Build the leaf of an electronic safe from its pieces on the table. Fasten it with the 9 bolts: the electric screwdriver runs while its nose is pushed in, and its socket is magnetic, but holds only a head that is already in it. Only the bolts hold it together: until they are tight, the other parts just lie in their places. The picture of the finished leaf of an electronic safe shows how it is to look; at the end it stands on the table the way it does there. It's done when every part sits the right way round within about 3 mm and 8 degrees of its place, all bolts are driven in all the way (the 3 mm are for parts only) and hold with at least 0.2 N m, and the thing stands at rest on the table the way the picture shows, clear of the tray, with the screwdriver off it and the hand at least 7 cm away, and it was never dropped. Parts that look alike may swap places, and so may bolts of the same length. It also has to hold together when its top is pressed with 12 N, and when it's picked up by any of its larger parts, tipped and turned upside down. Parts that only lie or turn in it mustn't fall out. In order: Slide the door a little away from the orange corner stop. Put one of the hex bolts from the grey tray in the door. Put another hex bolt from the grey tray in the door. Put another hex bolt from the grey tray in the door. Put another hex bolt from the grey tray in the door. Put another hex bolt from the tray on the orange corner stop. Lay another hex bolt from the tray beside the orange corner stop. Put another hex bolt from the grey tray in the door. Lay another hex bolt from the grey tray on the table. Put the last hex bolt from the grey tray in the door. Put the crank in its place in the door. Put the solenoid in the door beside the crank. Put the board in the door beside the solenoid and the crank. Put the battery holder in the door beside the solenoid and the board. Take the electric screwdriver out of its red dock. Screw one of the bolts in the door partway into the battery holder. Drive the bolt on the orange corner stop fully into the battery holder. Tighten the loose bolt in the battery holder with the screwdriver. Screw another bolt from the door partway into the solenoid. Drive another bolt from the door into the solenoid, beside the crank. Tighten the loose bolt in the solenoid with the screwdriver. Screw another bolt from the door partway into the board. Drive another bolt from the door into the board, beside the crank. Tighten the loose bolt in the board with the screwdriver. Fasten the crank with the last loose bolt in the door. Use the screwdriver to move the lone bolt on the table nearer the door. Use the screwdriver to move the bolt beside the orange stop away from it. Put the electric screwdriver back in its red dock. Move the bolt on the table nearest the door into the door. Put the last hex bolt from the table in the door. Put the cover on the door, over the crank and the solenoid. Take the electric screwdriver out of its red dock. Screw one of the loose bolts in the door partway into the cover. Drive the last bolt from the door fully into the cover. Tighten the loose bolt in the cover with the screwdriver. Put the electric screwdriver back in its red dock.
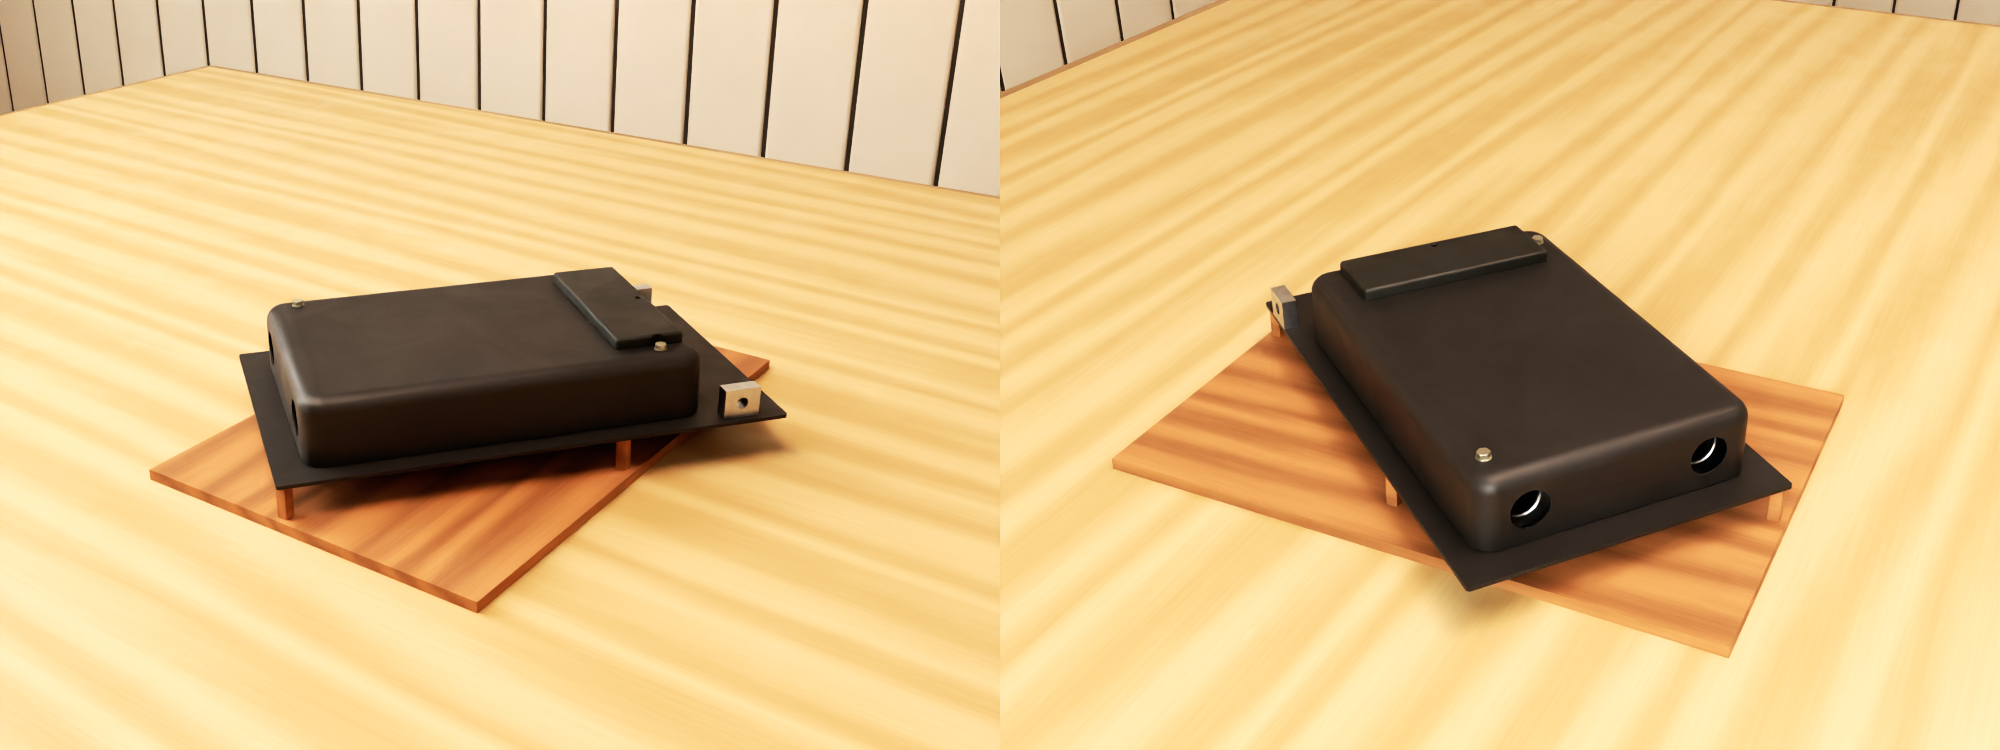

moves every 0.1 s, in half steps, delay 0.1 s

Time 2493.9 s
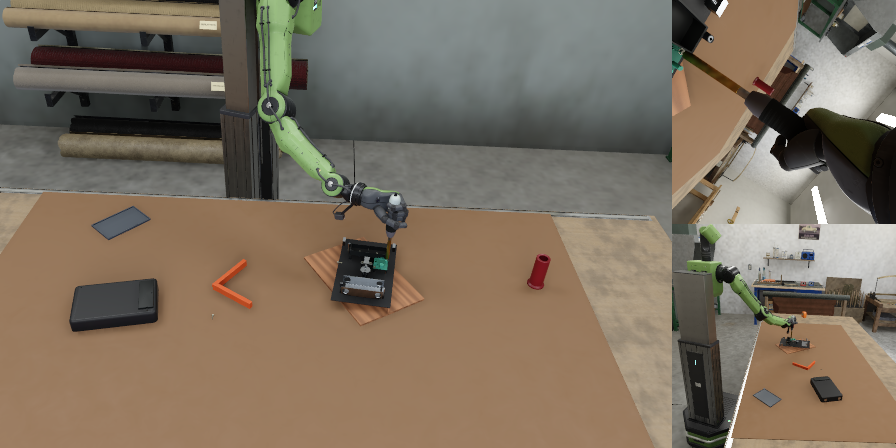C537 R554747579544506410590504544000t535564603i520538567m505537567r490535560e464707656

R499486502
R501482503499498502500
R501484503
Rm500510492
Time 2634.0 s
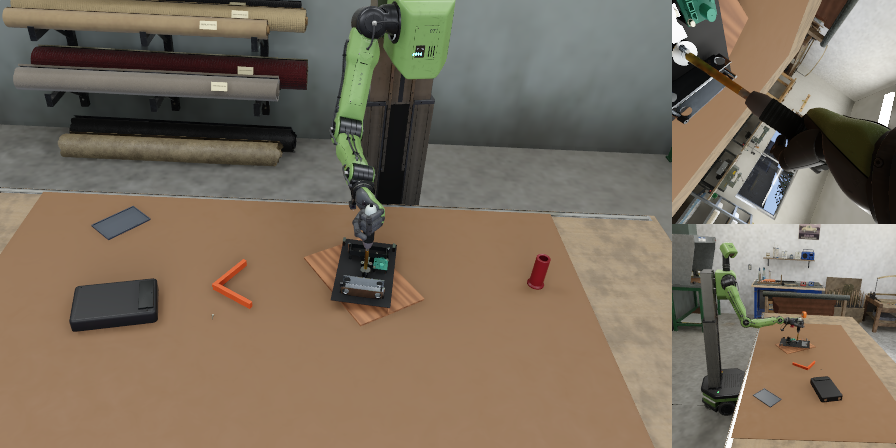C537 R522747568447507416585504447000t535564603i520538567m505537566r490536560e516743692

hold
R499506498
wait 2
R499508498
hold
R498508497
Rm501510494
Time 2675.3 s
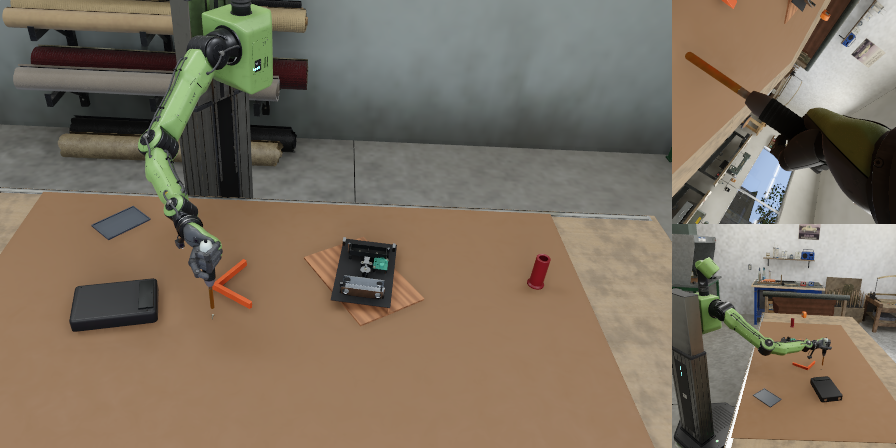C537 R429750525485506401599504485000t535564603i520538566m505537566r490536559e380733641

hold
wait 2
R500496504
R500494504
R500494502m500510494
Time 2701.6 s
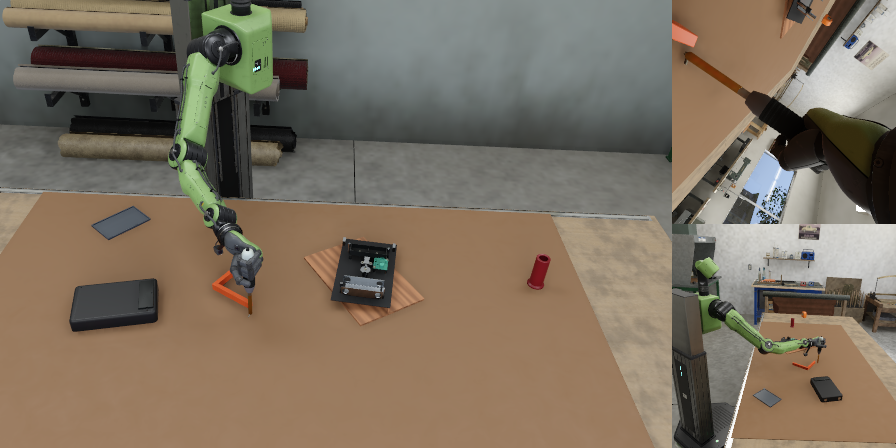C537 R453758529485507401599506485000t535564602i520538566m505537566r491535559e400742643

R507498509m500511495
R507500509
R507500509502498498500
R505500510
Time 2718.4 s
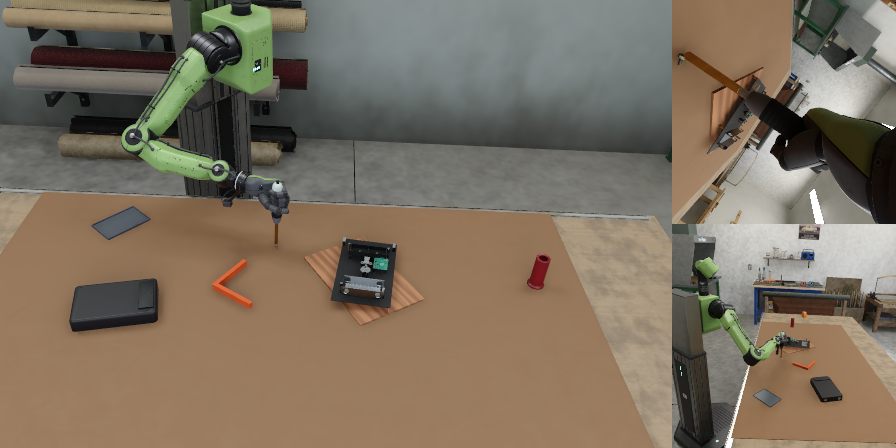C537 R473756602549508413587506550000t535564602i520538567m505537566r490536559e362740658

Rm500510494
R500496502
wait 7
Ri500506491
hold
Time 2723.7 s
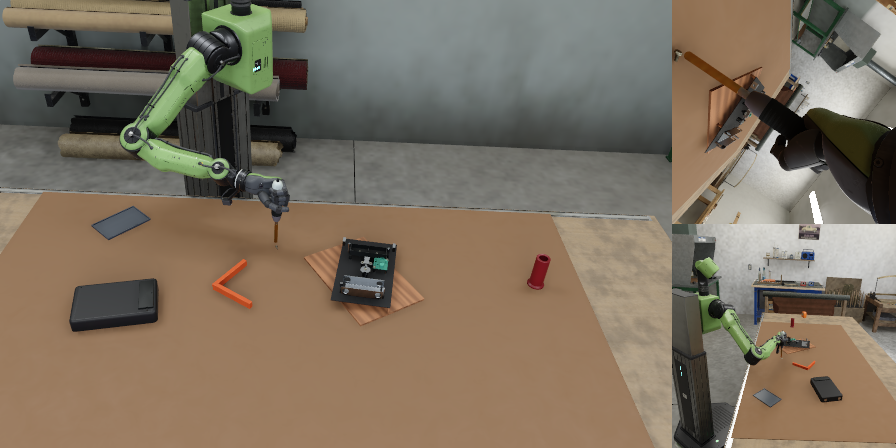C537 R474755602549508413586507550000t535564602i520538566m505537566r490536559e361739657

R498448502e500446504
R498450502e500448502
R498460502502500500500e500458504
R498476500
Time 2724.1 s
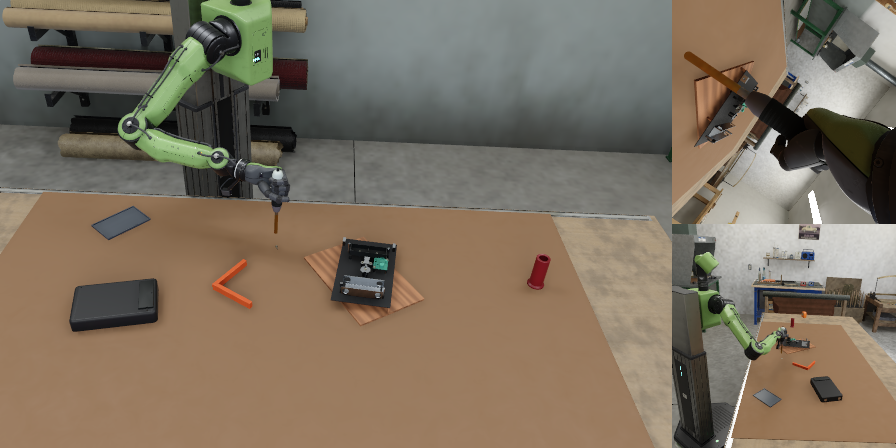C537 R474744602549507413587507550000t535564602i520538566m506537566r490536559e361728658

hold
hold
R500498502
hold
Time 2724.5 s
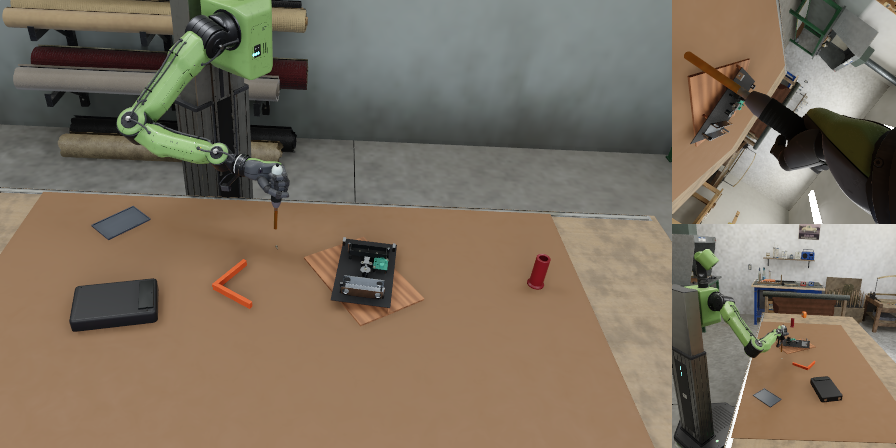C537 R473743602549508413587506550000t535564602i520538566m506537566r490536559e361727657

hold
hold
R500492500
R500478500e500478502
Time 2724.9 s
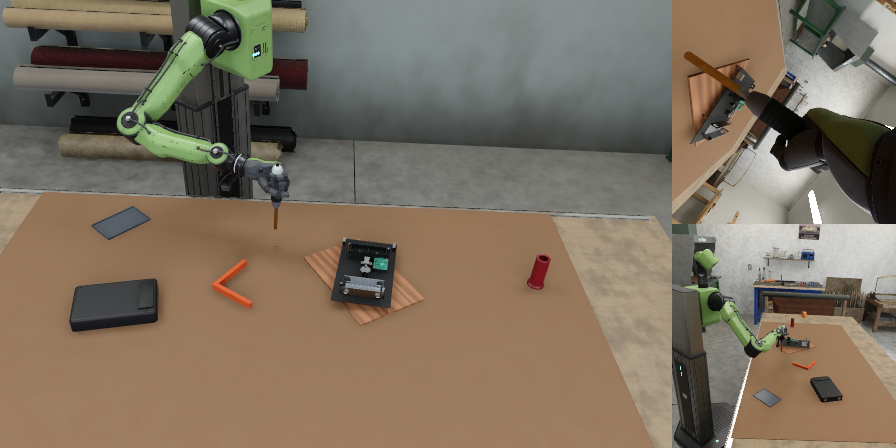C537 R474743602549508413587506550000t535564602i520538566m506537566r490536559e361726657

R500460502m500511495e500460502
R498450504e500448504
R498450504e498448502
R498458502e500456502
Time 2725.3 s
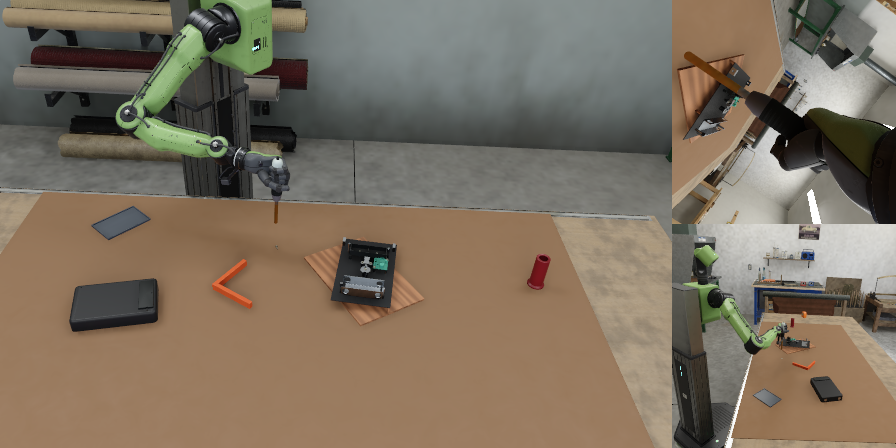C537 R474736602549508413587506550000t535564602i520538567m506537566r490536560e361720657

R498472500
hold
hold
hold
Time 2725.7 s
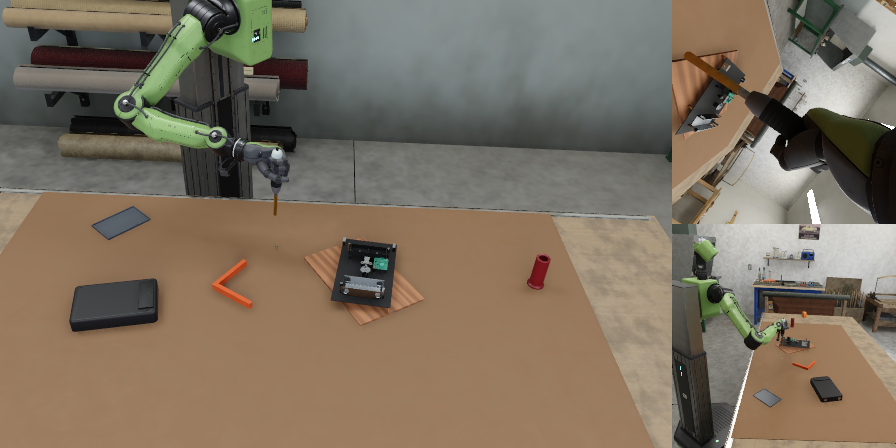C537 R473730602549508413586507550000t535564602i520538567m506537566r490536560e361714657

hold
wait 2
R500496502
R500486502e500486504
R498468502e500468504
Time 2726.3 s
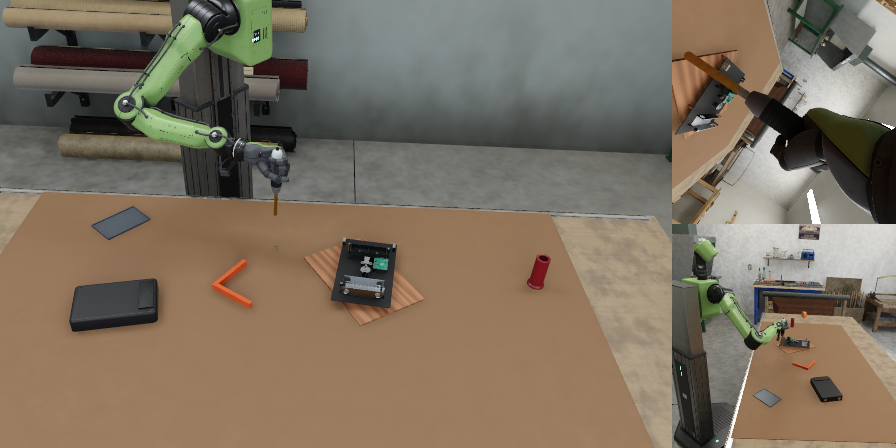C537 R474730602549508413586506550000t535564602i520538567m506537566r490536560e361714657

R498454502m499510494e500452502
R498450502e498448500
R498454502e498452500
R498464500
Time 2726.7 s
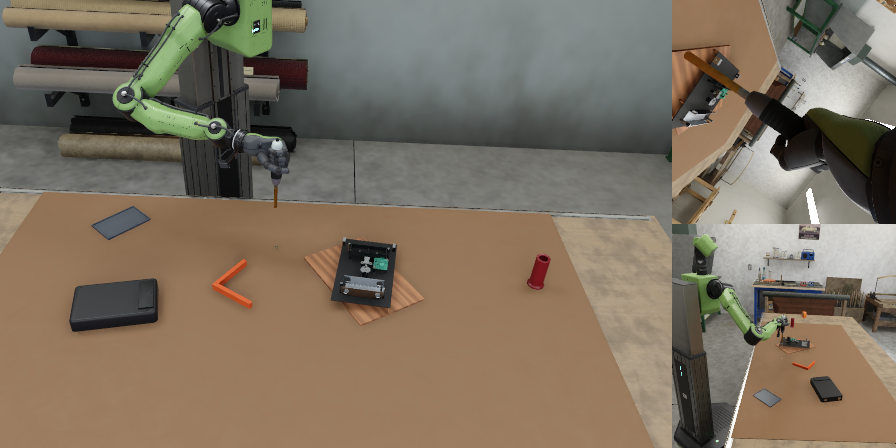C537 R474722602549508413587506550000t535564602i520538566m505537566r490536559e361706658

hold
hold
Ri501506491m500511494
hold
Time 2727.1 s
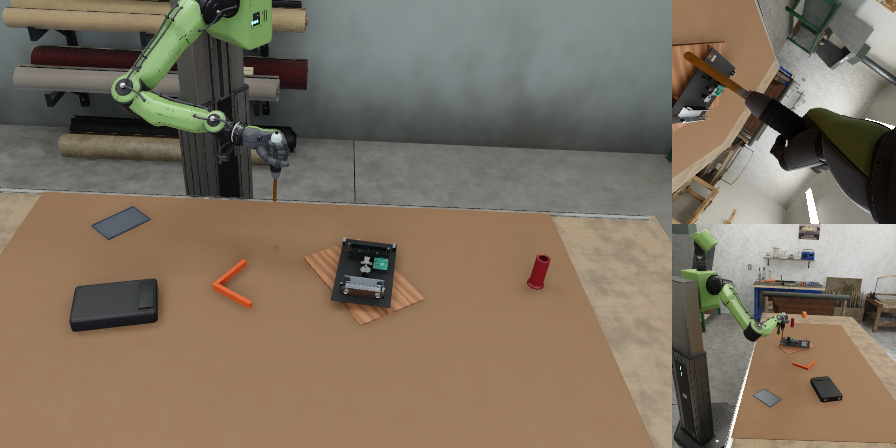C537 R473718602549508413587506550000t535564602i520538566m505537566r490536559e361702658

R502496502
hold
R498500498
R491514483m501511494
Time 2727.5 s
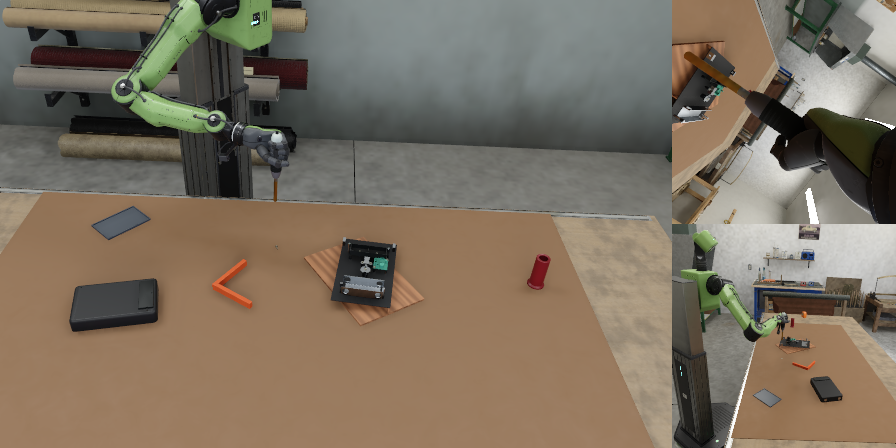C537 R474718602549508413587506550000t535564602i520538566m505537566r490536559e361702658

R483528464502502500500
R473542447500506500500
R465548441500506500500
R459552442500506500500
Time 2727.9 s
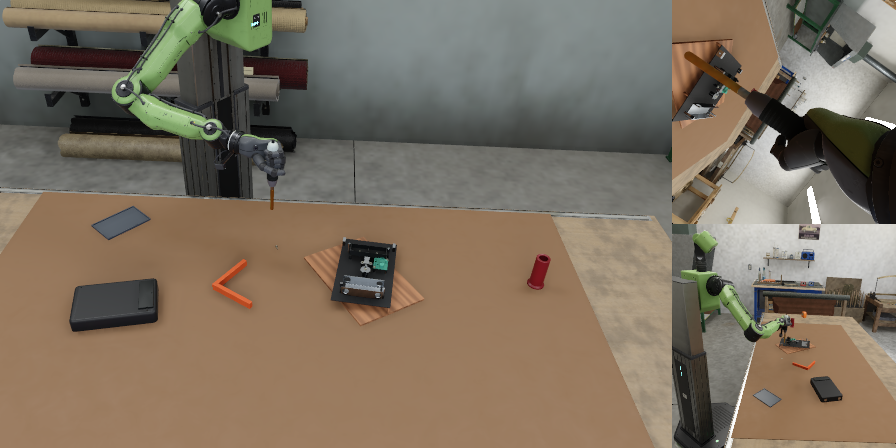C537 R470723595548508413587506548000t535564602i520538566m506537566r490536559e362703658

R453552446500506500500m499511494
R448556449500506500500
R444556451500506498500
R442554457500506498500
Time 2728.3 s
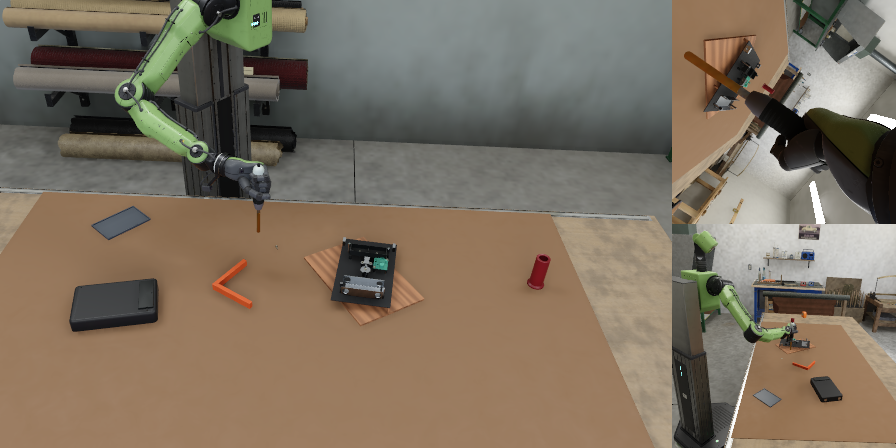C537 R461734584545507411589506545000t535564602i520538566m505537566r490536559e363705658

R443548463500506500500
R452542474502506500500
R460534480502506500500
R469528487
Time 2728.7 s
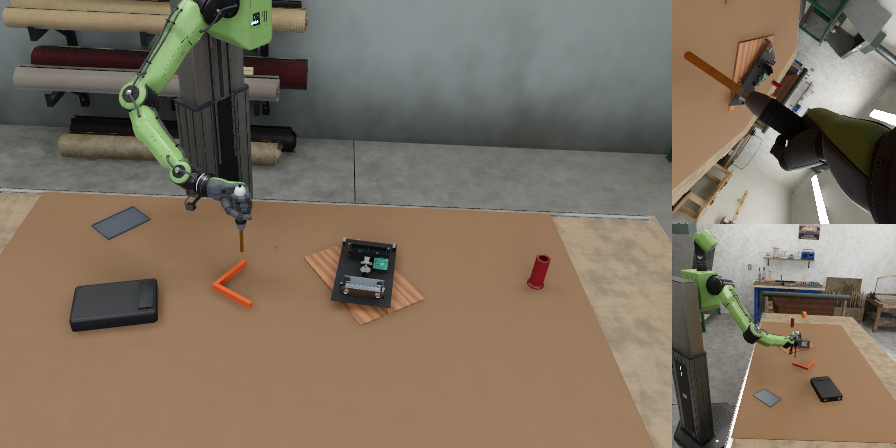C537 R448746575541506409591505541000t535564602i520538566m505537566r490536559e366707660

R477522492
R488510497
R496502500502502502500
R500498500i500506492m500511495
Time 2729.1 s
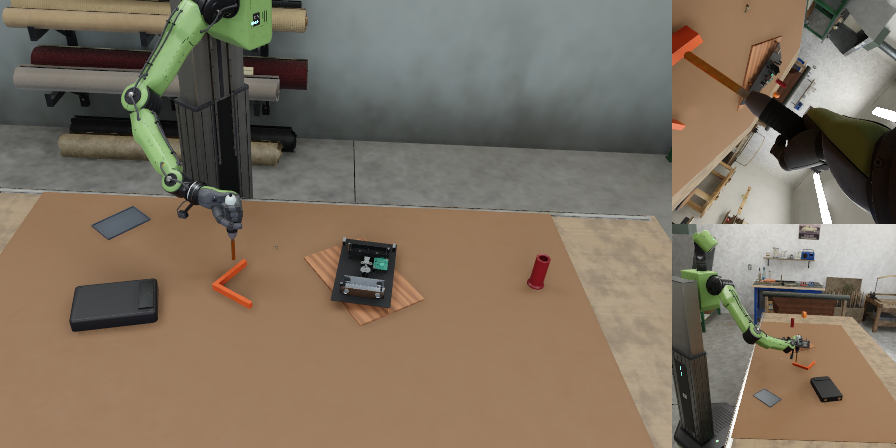C537 R444750574540506408591505540000t535564602i520538566m505537566r490536559e367708660

hold
R500498500500500500500
hold
hold
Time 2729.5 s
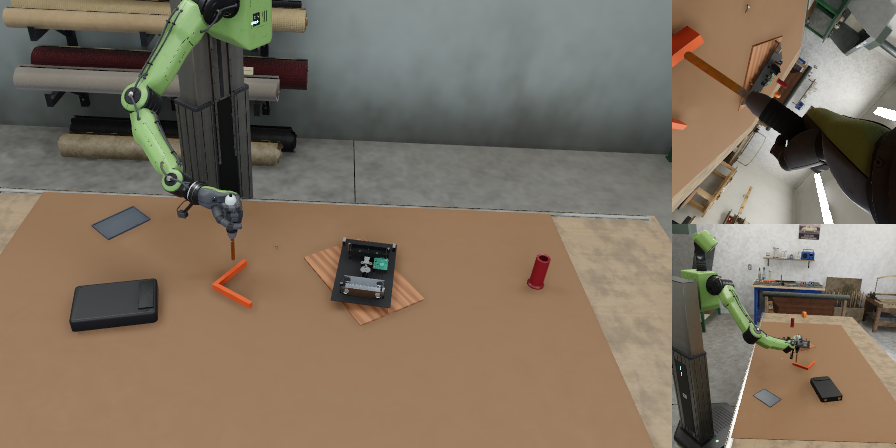C537 R444750573539507408592505540000t535564602i520538567m505537566r490536560e367708660

hold
hold
hold
hold
Rm500510494
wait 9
Rr500507493
hold
hold
Rr499509493
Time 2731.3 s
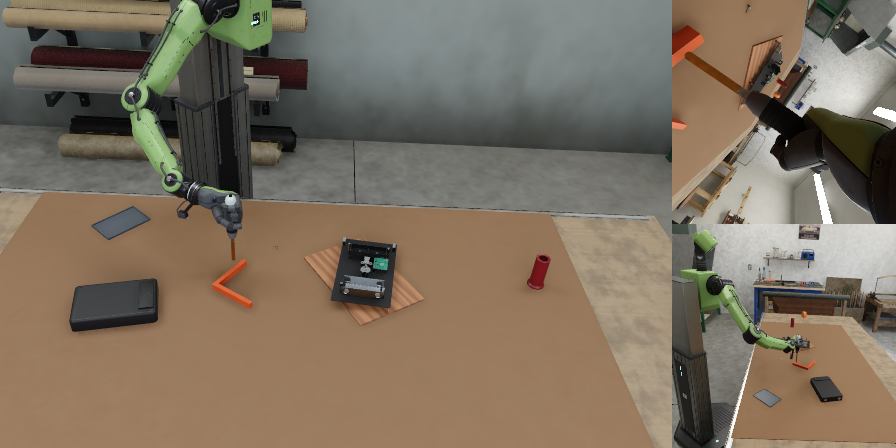C537 R444750573539506408592505540000t535564602i520538566m506537566r490535559e367708660

hold
Rr499508494
Ri501506491
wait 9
Rm499511495
Ri500506492r499508495
hold
Rm500511495
hold
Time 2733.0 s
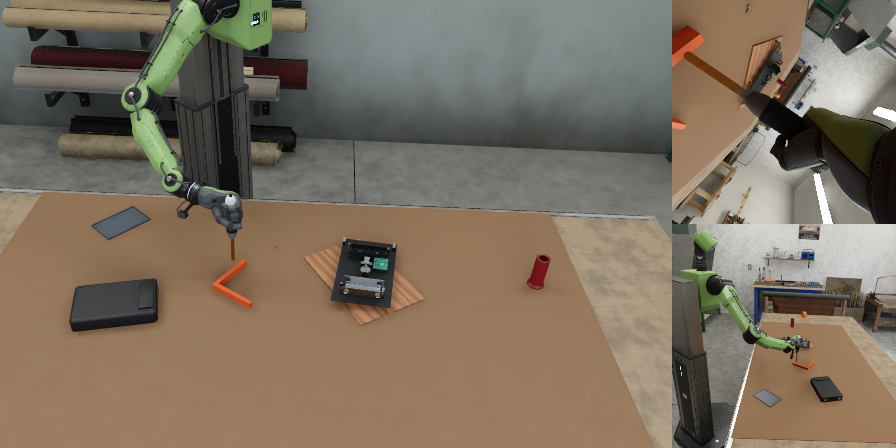C537 R444750573539506408592505540000t535564602i520538567m505538566r490536560e367708660

hold
Rr500508494
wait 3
Rm500510494
hold
hold
Rr499507493
R500502500
R500508498500502498500
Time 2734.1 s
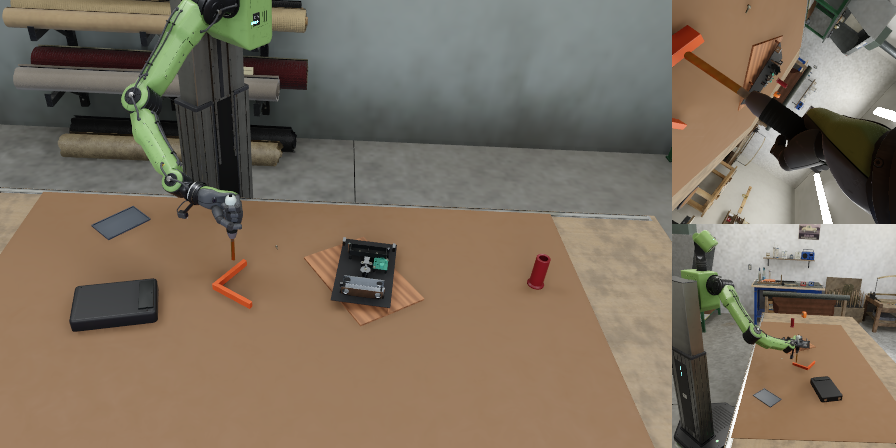C537 R444750573539506408592505540000t535564602i520538567m505537566r490536559e367708660

R500514498500504498500r500509493
R500516500502504498500i501506491
R500514500502504500500r500508494
R500512500
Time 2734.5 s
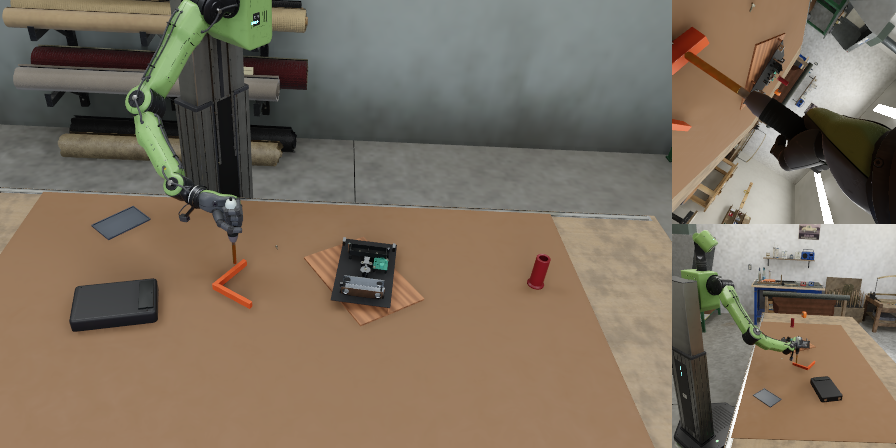C537 R444753573537506407593504537000t535564602i520538566m505537566r491536559e369711661

R500510502500502500500
R500508502502502500500r499509494
R498506502
Rr499508494
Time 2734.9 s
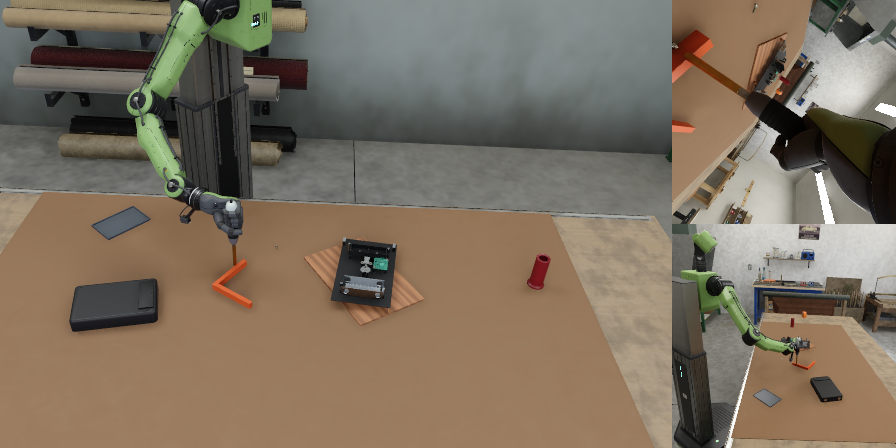C537 R444754573536506407593504536000t535564602i520538566m505537566r491536559e370712662

R498506502500502500500
hold
hold
hold
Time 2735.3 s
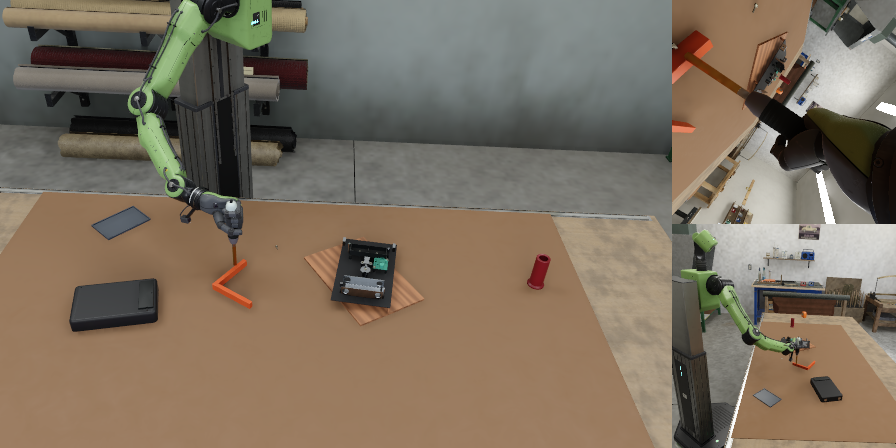C537 R444754573535506407593504536000t535564602i520538566m505537566r490536559e370712662

Ri500506491
hold
hold
Rm501511494
hold
hold
hold
hold
hold
Rm499511495
hold
hold
hold
Ri501506492
hold
hold
hold
hold
hold
hold
Rm500510494
hold
hold
hold
hold
hold
hold
Ri500506492
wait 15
Rm501511495
hold
hold
hold
hold
Rm499511494
hold
hold
hold
Ri501506491
Rr500508494
hold
hold
hold
hold
hold
hold
hold
hold
hold
hold
hold
R498508500
R494516501500502500500
R494520503
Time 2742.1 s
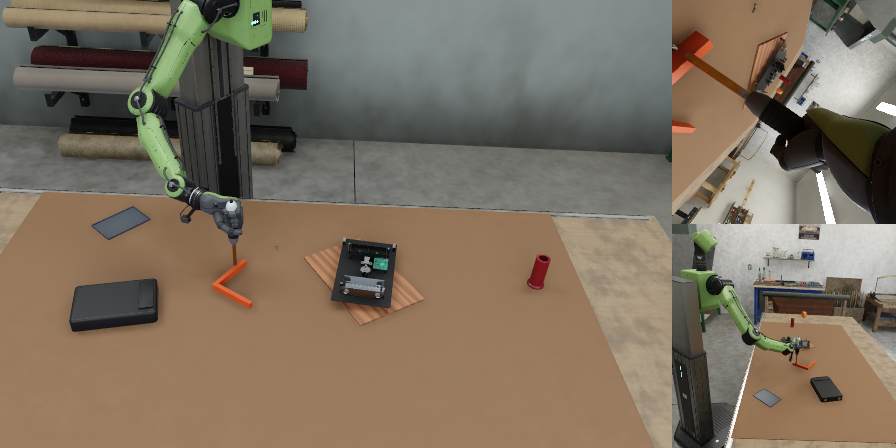C537 R444755573535506407593504535000t535564602i520538566m505537566r491536559e371712662

R494518501
R496516500500502502500r499509494
hold
hold
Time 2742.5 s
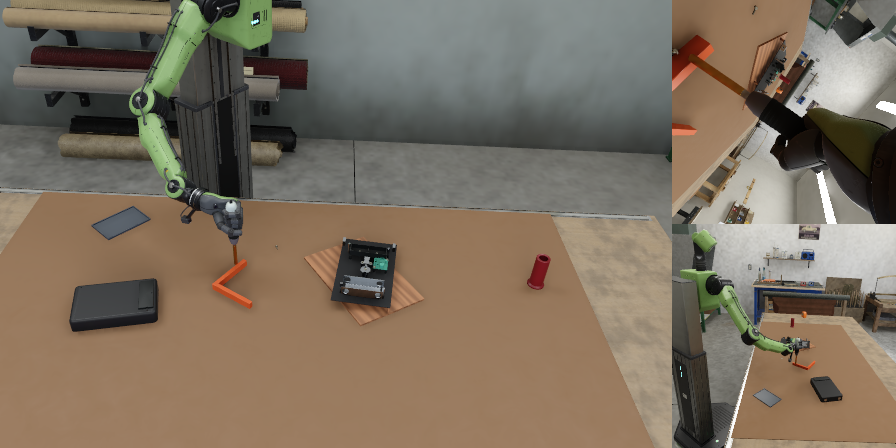C537 R444755574535507406594503535000t535564602i520539566m505537566r491536559e371713662

Rm501510494r499508495
hold
hold
Rr499509494
